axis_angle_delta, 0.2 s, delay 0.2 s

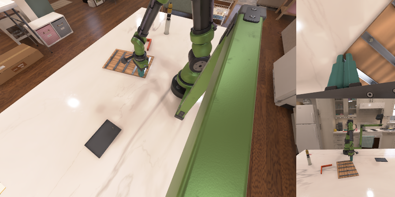R 278 49 24, 1 1 -100, 88 -47 0, 5. Camera 12 442 530, 24 -44 -87, -88 -48 0

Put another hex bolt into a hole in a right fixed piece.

position: 0.4 -0.4 -0.1; rotation: 0.01 0.00 -1.00 37.1; gripper: 0.2
